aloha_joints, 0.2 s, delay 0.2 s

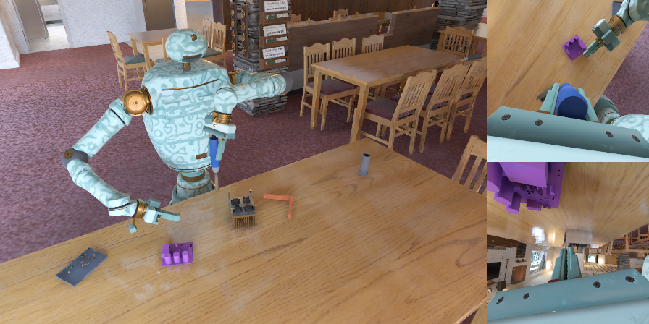R joints 27 62 -38 97 139 -60 98, 452 -243 116, 21 84 -50, -96 9 -25, 3. L joints 111 10 -89 92 125 -88 38, 468 -77 340, 12 -32 -94, -94 -35 0, 32. Torso joints 319. Base. Camera 1409 -492 930, -74 42 -52, 50 86 -2
[1.945, 0.183, -1.549, 1.599, 2.182, -1.530, 0.661, 0.29, 0.467, 1.081, -0.672, 1.694, 2.420, -1.053, 1.708, 0.02, 0.319, 0.000, 0.000, 0.000]

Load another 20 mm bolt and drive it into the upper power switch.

[1.946, 0.184, -1.548, 1.600, 2.183, -1.530, 0.662, 0.00, 0.432, 0.888, -0.677, 1.720, 2.504, -0.914, 1.754, 0.00, 0.319, 0.000, 0.000, 0.000]
